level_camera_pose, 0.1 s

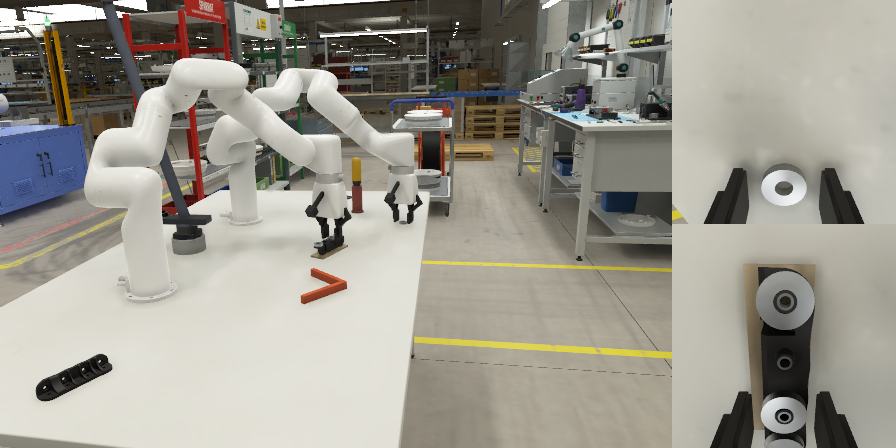R -30 448 1506, 0 100 0, -83 0 55, 38. L 215 479 1766, 0 100 0, -83 0 55, 44. Camera 507, -1 27 96, 100 4 0
R493612626500600500417500555038 L554620691500600500417500555044

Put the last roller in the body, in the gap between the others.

L553620692500600500417500555044
